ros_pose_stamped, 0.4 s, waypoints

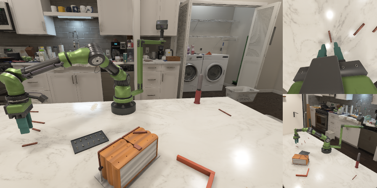R -59 -511 87, -1 -2 -100, -87 50 0, 28. Camera 634 -599 417, -59 74 -33, 78 62 0
pose: {position: {x: -0.0593, y: -0.5114, z: 0.0868}, orientation: {x: 0.499, y: -0.866, z: 0.006, w: 0.012}}
gripper: {position: 0.0277}

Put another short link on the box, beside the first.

pose: {position: {x: -0.0656, y: -0.5162, z: 0.0350}, orientation: {x: 0.508, y: -0.861, z: 0.001, w: 0.000}}
